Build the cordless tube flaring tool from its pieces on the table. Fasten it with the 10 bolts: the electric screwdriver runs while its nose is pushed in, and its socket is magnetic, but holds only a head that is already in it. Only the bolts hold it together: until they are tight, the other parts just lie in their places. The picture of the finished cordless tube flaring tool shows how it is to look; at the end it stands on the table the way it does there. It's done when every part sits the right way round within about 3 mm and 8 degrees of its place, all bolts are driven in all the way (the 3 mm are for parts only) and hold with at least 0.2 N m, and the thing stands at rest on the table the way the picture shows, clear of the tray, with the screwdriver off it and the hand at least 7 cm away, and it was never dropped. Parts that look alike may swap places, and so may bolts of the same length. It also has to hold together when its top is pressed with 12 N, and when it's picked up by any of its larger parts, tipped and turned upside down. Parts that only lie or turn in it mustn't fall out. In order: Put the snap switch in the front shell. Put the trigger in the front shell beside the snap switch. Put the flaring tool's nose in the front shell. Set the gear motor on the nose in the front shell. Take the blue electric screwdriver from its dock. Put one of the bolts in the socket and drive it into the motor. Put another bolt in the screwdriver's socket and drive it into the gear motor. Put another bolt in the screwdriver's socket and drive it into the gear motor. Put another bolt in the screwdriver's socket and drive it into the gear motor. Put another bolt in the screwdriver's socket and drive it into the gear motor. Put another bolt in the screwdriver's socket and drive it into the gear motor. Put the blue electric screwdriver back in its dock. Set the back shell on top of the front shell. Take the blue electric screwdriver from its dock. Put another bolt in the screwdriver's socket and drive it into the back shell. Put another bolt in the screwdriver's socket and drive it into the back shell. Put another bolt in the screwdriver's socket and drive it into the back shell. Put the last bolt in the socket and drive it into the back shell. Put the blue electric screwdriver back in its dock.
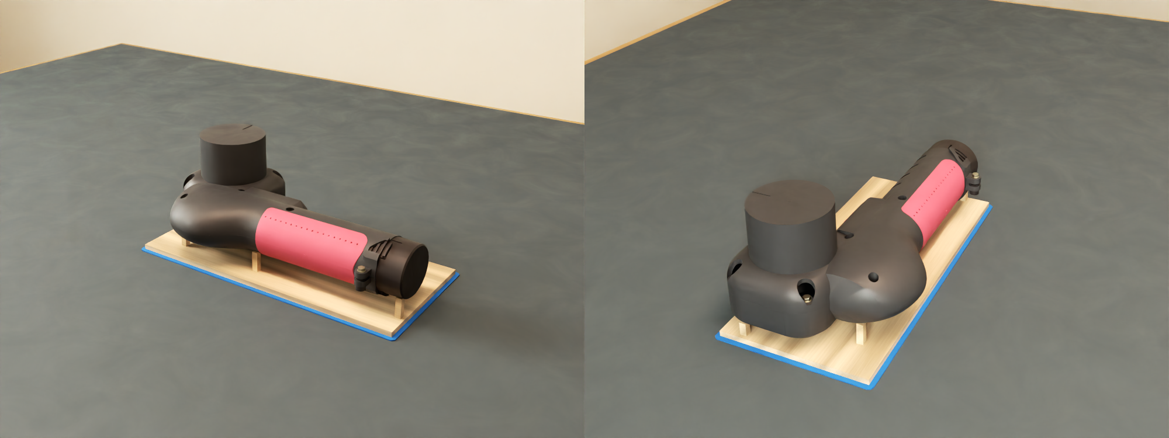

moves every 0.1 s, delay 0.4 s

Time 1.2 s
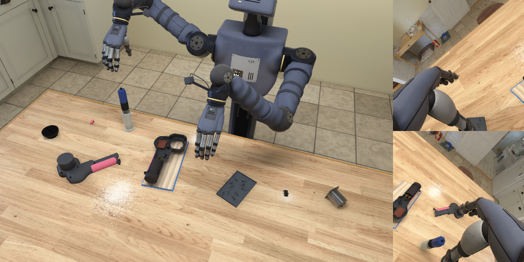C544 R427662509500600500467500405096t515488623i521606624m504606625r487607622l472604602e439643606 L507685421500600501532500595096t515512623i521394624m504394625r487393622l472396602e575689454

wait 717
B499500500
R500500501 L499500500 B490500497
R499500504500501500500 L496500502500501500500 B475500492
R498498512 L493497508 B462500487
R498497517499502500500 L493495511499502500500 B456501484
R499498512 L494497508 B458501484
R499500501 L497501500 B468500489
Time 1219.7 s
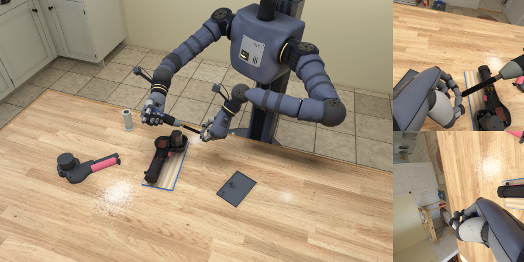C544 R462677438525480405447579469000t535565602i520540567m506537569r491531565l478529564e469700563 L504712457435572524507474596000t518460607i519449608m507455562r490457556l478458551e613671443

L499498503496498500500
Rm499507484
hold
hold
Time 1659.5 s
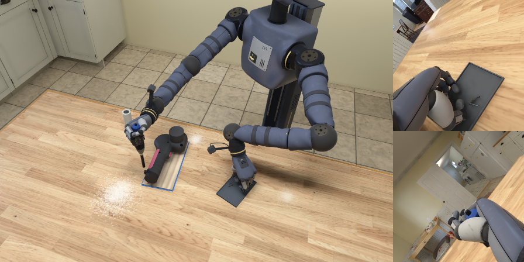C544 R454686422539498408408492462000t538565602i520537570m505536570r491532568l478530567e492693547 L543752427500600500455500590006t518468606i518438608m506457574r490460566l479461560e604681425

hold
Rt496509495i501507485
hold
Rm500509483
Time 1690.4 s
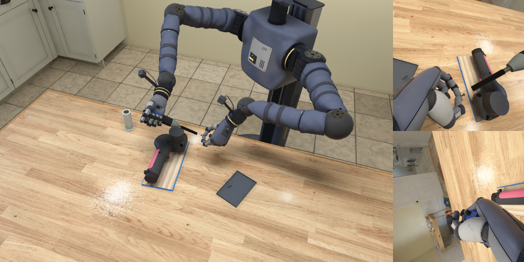C544 R460685445514475404444577471000t537565602i520537570m506536570r491532568l479529565e476642567 L507722462438564546525461589000t518461606i519448608m506455563r490457556l478458551e610665423

Ri500506485m500508483
Rl500510481 L501499500
hold
hold
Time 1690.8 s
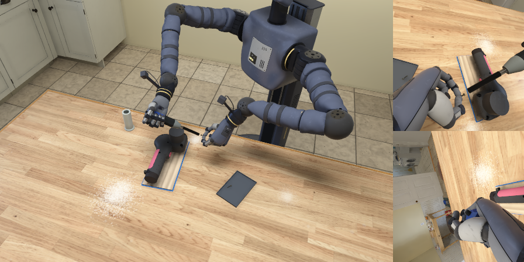C544 R461686445514475404444577471000t537565602i520537570m506536570r491532568l479529565e476642567 L507722462438564546525461589000t518461606i519448608m506455563r490457556l478458551e610665423

L500500501
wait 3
Ri501506485
hold
Rm500509483
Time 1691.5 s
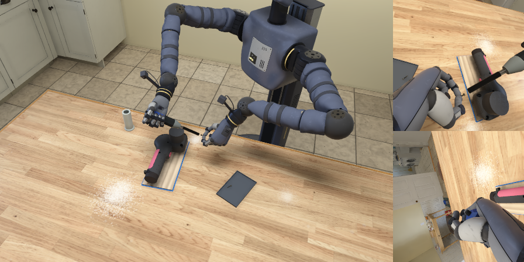C544 R461686445514475404444577471000t537565602i520537570m505536570r491532568l478529565e476642567 L507722462438564546525461589000t518461606i519448608m506455563r490457556l478458551e610665423

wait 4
Rl499510481
hold
Ri501506484
Rl500510481
Rr500510478
Rm499509484
hold
Rr499510478 Li503514489
hold
hold
hold
Rm500508483
hold
hold
hold
Rl501510481 Lt501488494
hold
L499499499
Rm501509484 L498498498
Ri502506485 L497498499
Rl500510481 L498498499
L498498500
Ri501506485 L498497501
L498498501
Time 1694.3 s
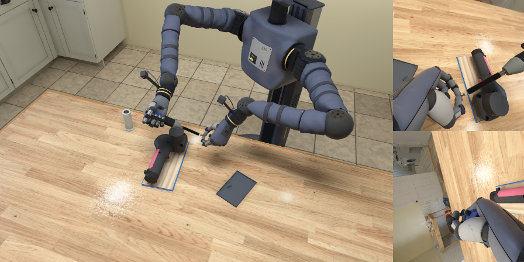C544 R461686445514475404444577471000t537565602i520537570m506536570r491532568l479529565e476642567 L506721462438564546525461589000t518461606i519448608m506455563r490457556l478458551e610665423

L498499500
Rm500508483 L499499500498499500500
L500499500496497500500
Rr498510478 L500499501500500500500
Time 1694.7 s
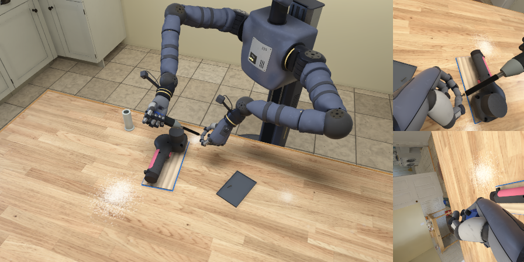C544 R461686445514475404444577471000t537565602i520537570m506536570r491532568l479529565e476642567 L505720462438564546525461589000t518461606i519448608m506455563r490457556l478458551e609665423

L500500502508505500500e508496500
L500500500506503500500
L501501499497498500500
Rr499510478 L501501501494496500500
